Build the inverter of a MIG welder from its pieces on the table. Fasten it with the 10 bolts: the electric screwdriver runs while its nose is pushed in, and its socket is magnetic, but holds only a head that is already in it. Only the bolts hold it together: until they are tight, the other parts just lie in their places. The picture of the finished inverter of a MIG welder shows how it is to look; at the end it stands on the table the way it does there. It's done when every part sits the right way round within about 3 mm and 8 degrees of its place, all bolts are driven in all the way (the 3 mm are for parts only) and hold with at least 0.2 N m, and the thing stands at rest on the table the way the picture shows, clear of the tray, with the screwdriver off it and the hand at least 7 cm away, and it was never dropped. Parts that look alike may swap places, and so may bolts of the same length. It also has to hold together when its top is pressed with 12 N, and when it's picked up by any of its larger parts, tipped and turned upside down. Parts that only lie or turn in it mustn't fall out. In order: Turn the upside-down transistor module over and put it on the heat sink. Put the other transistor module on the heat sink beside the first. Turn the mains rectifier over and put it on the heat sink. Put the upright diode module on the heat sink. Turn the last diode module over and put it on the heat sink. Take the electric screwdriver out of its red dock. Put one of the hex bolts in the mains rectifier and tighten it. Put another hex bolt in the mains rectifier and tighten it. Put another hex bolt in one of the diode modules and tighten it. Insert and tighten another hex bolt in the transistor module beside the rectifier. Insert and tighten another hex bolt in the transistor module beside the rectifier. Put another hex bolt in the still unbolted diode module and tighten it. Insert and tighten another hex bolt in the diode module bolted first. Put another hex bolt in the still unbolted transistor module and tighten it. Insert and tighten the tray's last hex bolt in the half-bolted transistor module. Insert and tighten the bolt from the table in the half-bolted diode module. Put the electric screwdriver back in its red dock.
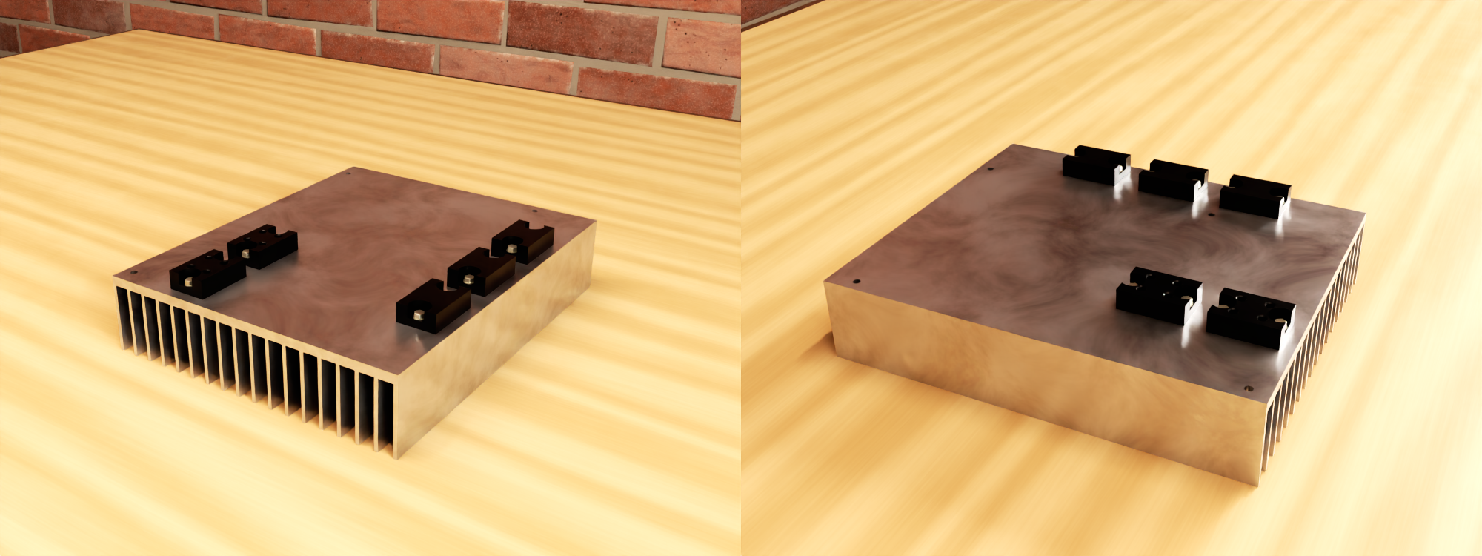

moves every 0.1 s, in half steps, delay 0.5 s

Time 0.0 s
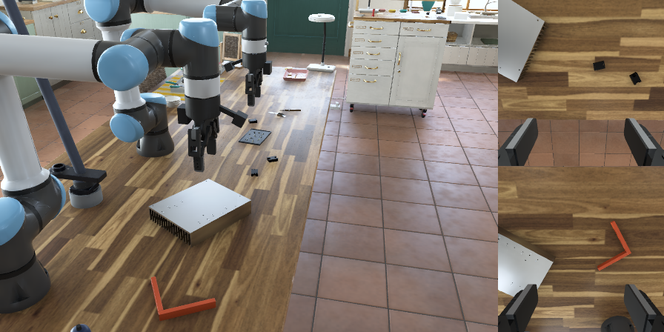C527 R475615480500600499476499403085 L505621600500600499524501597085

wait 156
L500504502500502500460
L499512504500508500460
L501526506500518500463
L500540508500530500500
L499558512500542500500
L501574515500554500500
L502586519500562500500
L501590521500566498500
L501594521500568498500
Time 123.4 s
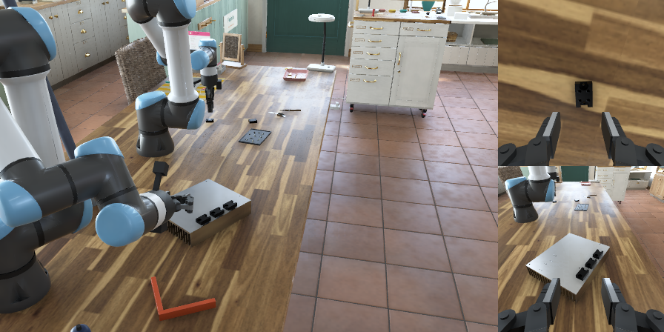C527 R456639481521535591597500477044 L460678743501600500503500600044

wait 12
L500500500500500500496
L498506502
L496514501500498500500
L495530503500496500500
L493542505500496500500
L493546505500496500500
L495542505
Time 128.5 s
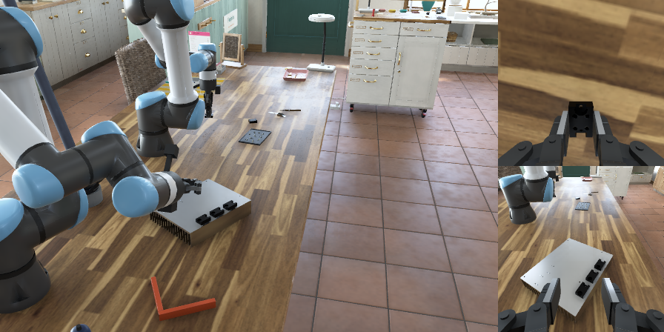C527 R460636497520540589598500478044 L459680731499600493505507600024

R522480593494504499500 L514470394473512500500
R522486583496502499500 L510474392475512501500
R521490568498502500500 L513476390475512501500
R518490557 L517478389473512500500
R512494540500502498500 L514478390473512500500
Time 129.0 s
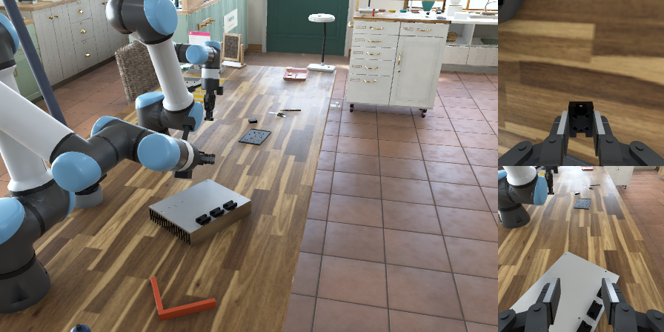C527 R467632524519548586597501478044 L461673702494596474516527595024

R507496524 L509476395474512498500
R504498511 L509478395474510496500
L512480392474510498500
R500500498500500500500 L511480388474510498500
L509478387474508496500
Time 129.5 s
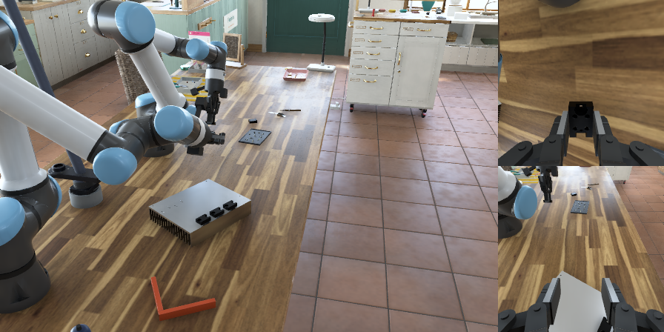C527 R472629544521551583597500476044 L465666672489589455526546585024

R500500500 L508478391474508496500
L510476394472508496500
L512474394473508494500
L514474394473506494500
L511474396475506494500
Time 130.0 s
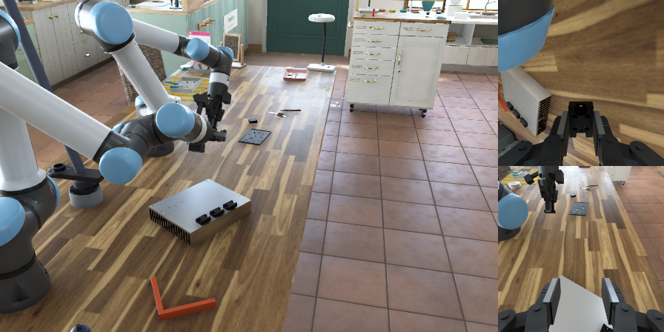C527 R473629546521551583597499476044 L467660643484578439535562570024

L509470395475506494500
L509470395473506494500
L512474394473506494500
L514476394473504494500
L514474394473504494500
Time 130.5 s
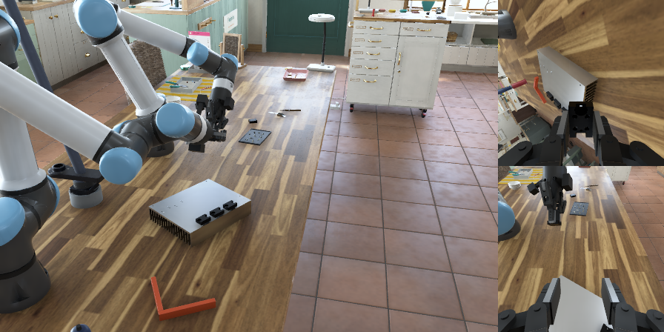C527 R473629546521551583597499476044 L470654614481563425543574551024

L513474396473502494500
L511476396473502494500
L510478400475502492500
L509478404477502493500
L503482415480500496500
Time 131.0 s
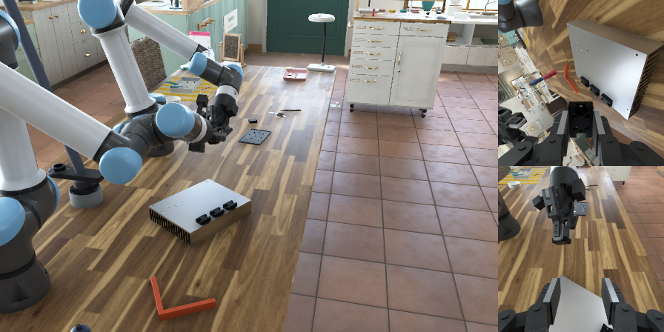C527 R473629546521551583597499476044 L473647585478546414550581531024

L497490432486500499500
L493496451490500500500
L493500470
L495502485
hold
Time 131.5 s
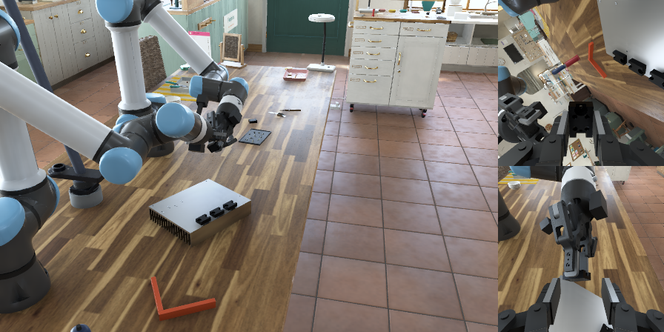C527 R473629546521551583597499476044 L475640557476530408556582512024

hold
hold
hold
L500500500
hold
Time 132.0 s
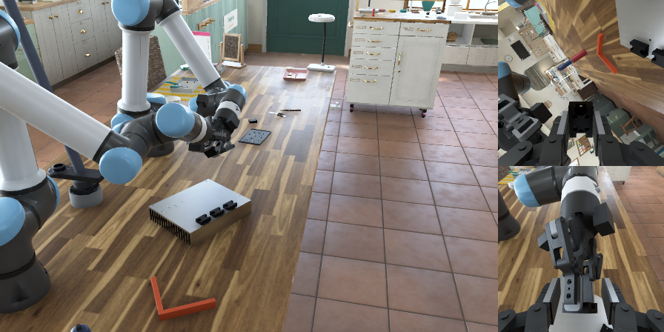C527 R473629546521551583597499476044 L473640548476525406556582508024

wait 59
R501498496 L498502500502498500500
R498494489 L498504500507498504500
R495490476 L492508500514496509500
R494490464 L486514499523494515500
R492492447 L478520499534488522500
R485496431 L474524498543482528500
R480500417 L474528498549478529500
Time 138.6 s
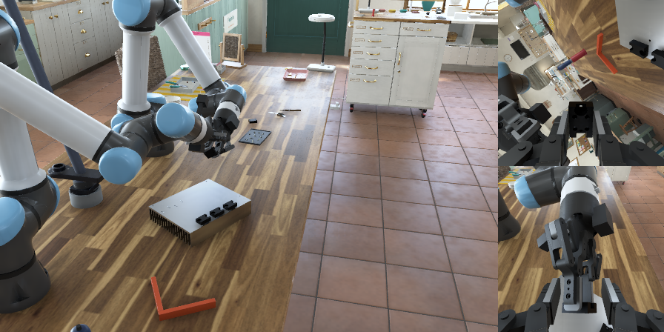C527 R473628545521551583597499476044 L473640548477526406555583509024

R476500404 L472528498553474530500
R473500400 L468528497555468529500
R473502404 L468530497553464526500
R472504406 L470532497552462524500
R476508406 L472530498551460520500
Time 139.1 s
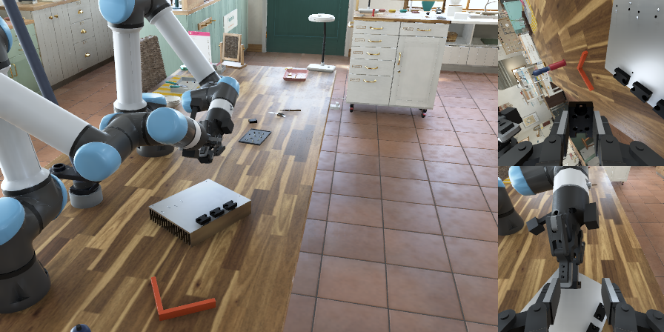C527 R470627531521551584597499476044 L468645547479547414536585538024

R478510409 L472528498549458517500
R477510413 L472530498548454513500
R479508421 L470530497549452511500
R484506433 L470528497548450507500
R489504450 L469528499545452502500
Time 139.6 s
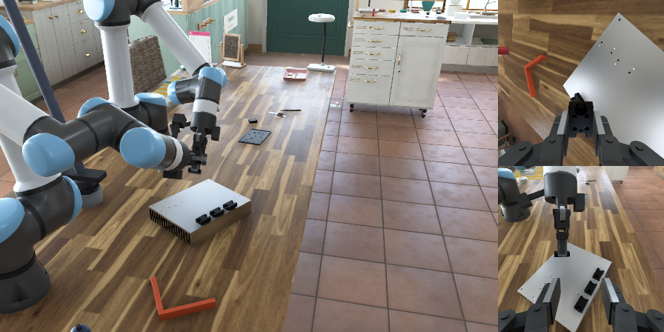C527 R462627505521550584597499476044 L460654546485579440496560580024

R493502466 L469528499539456499500
R498500481 L476532499531462497500
R500502492 L482538498525470497500
L490536500515480497500
L496528501
